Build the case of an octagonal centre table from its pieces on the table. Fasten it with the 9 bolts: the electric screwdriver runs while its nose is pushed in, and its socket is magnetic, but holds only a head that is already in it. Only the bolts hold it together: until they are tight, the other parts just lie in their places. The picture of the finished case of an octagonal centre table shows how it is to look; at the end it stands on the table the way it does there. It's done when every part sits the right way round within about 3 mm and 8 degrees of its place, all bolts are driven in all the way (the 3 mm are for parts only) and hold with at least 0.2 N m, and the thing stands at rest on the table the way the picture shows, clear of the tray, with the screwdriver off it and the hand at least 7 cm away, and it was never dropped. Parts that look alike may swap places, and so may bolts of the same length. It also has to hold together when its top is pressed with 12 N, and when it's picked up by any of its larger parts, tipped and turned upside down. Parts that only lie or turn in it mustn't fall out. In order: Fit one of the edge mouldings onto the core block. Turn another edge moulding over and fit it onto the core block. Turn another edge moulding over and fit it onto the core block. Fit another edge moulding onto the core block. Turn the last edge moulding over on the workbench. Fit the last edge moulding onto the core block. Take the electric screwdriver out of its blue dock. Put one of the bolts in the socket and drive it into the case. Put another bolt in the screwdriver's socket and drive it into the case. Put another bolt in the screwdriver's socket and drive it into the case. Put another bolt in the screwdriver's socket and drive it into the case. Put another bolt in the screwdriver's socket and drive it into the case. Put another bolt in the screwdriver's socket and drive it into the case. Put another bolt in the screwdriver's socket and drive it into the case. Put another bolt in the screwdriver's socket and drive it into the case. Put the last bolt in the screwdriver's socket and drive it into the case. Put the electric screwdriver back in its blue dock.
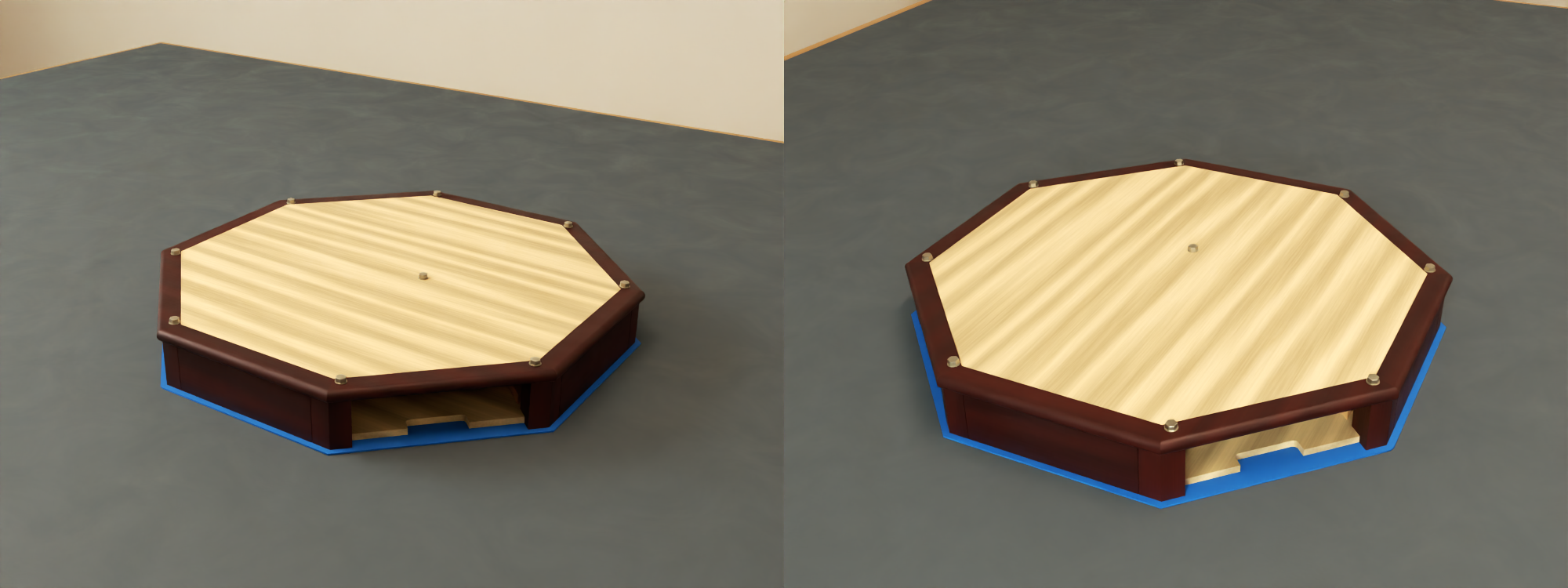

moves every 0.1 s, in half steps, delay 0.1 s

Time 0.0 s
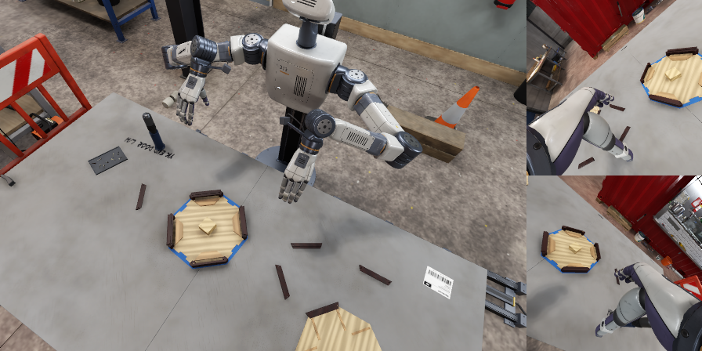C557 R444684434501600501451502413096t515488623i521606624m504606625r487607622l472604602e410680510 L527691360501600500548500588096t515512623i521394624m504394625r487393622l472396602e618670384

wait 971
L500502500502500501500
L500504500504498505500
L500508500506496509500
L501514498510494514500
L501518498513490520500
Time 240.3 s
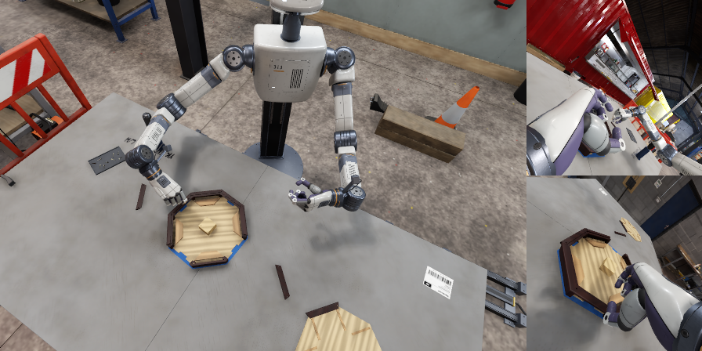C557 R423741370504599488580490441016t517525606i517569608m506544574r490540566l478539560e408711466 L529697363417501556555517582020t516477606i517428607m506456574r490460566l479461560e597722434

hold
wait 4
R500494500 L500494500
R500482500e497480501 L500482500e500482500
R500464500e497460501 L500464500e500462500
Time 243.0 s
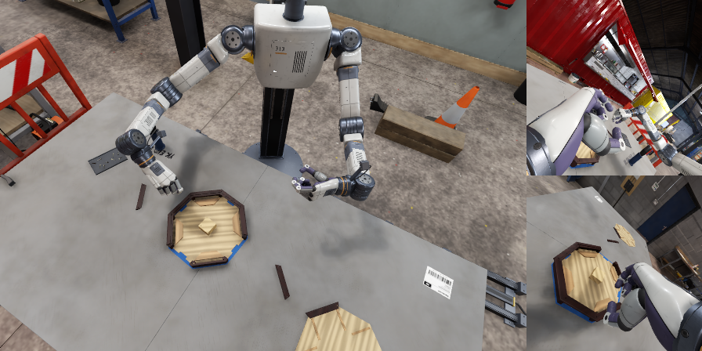C557 R423721370504599488580490441016t517525606i517569608m506544574r490540566l478539560e408691466 L529677363417501556555517582020t516477606i517428607m506456574r490460566l479461560e597702434

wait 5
R494504501500508500500
R483510503501522498500
R474516507501534498500
R471518507501540498500
R473520509501540498500
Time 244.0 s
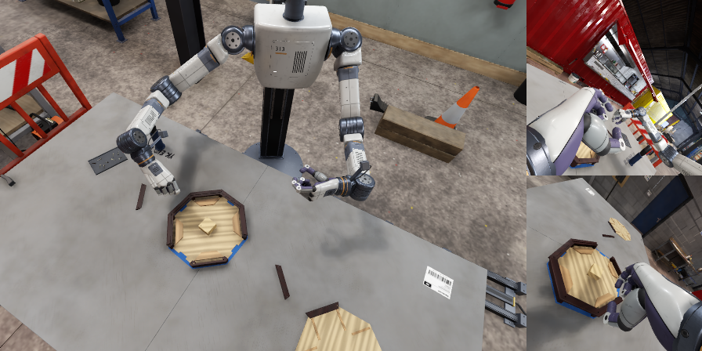C557 R420723371503599488572490431016t517525606i517569608m506544574r490540566l478539560e406691470 L529677363417501556555517582020t516477606i517428607m506456574r490460566l479461560e597702434

R473520509501540498500
R476520508502538497500
R474518507502538497500
R474518507501538498500
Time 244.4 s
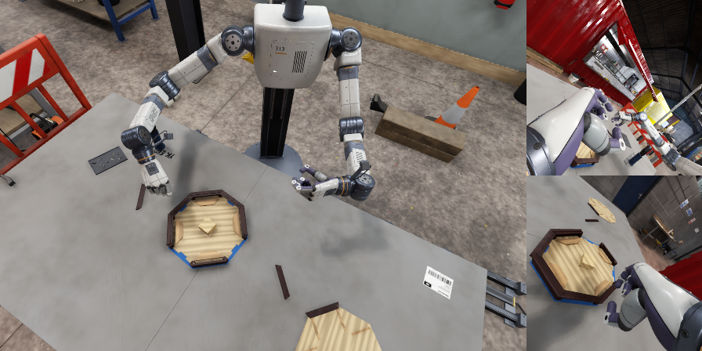C557 R415727372502599489550490414016t517525606i517569608m506544574r490540566l478539560e403692478 L529677363417501556555517582020t516477606i517428607m506456574r490460566l479461560e597702434

R476518508501540498500t500499501
R476518508501540498500
R471518507503540499500t500499500
R471518507503540499500
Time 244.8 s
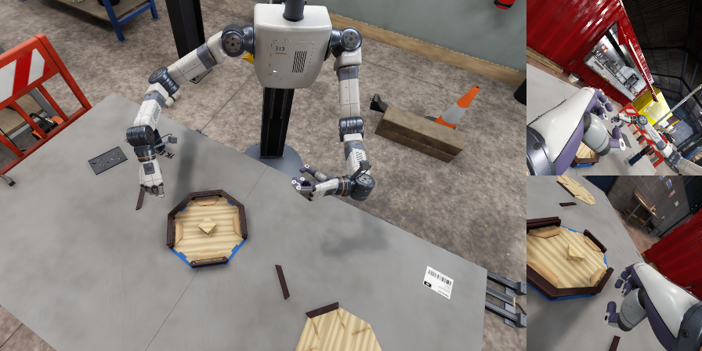C557 R410730374501599490525490404017t517524607i517569608m506544574r490540566l478539560e402691483 L529677363417501556555517582020t516477606i517428607m506456574r490460566l479461560e597702434

R472518506501540498500i500501500
R472520506502538497500
R472520506502538497500
R472520506503540499500
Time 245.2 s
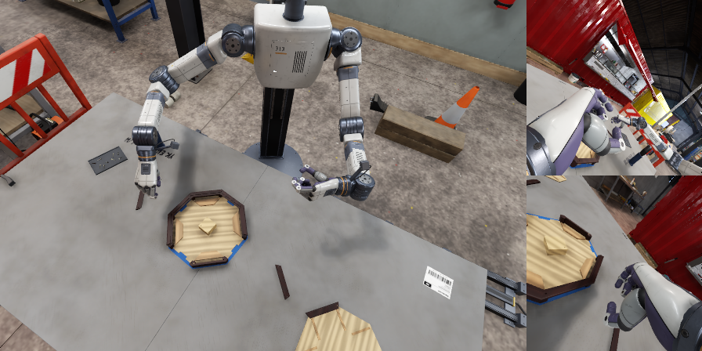C557 R404734375499600491499491400018t517524606i517570608m506544574r490540566l478539560e402692486 L529677363417501556555517582020t516477606i517428607m506456574r490460566l479461560e597702434

R475518505503540499500
R473518504503540499500
R474520507501540498500
R474520507501538498500
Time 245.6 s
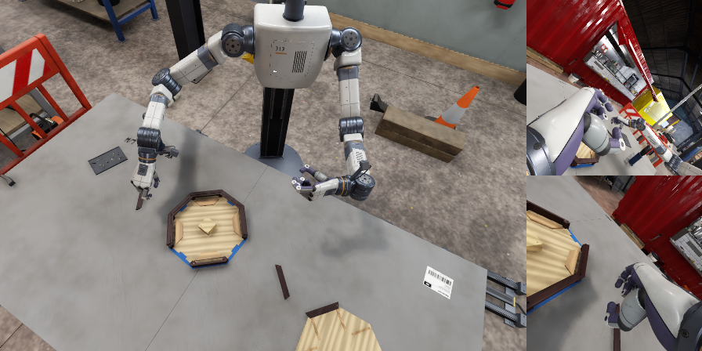C557 R399738376499600493472493404018t517524606i517570608m506544574r490540566l478539560e404696486 L529677363417501556555517582020t516477606i517428607m506456574r490460566l479461560e597702434

R474520507501538498500t500499500
R474520507503540499500
R474520507504540498500
R473518504504540498500
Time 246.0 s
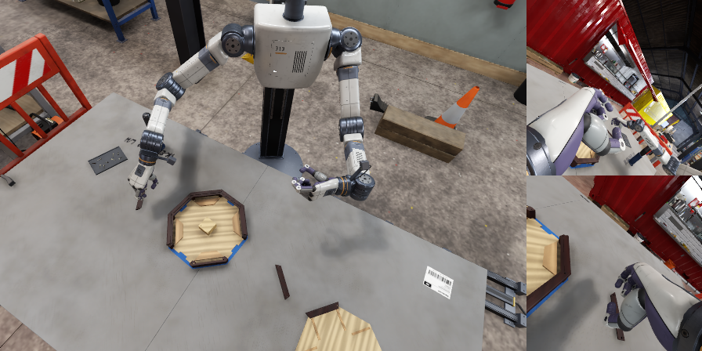C557 R394741378499600495447495415019t517523606i517570608m506544574r490540566l478539560e407700485 L529677363417501556555517582020t516477606i517428607m506456574r490460566l479461560e597702434

R472518506503540499500i500501499
R474520507503540499500e518512480
R476522508503538499500
R477522506501538498500
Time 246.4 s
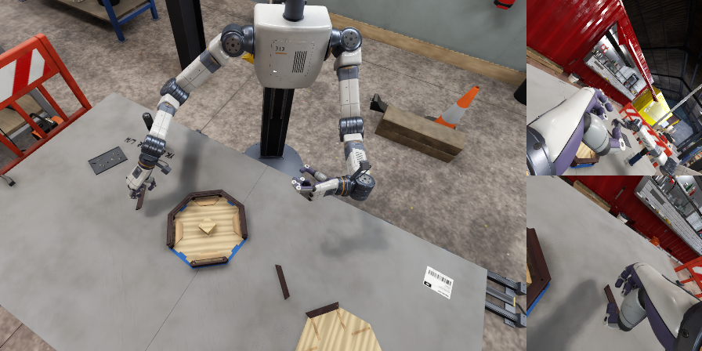C557 R388745379499600497426497433019t517523606i517571607m506544574r490540566l478539560e411704481 L529677363417501556555517582020t516477606i517428607m506456574r490460566l479461560e597702434

R477524506501538498500
R478524505503540499500
R479524503504540498500
R481526504504540498500
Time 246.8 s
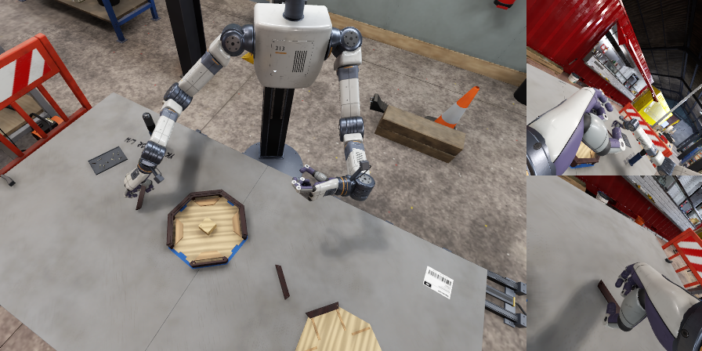C557 R384750381500600498411499455019t517523606i517571607m506544574r490540566l478539560e415707477 L529677363417501556555517582020t516477606i517428607m506456574r490460566l479461560e597702434

R480526506503538499500
R481530504503538499500
R481534504501540498500
R485538505501532498500
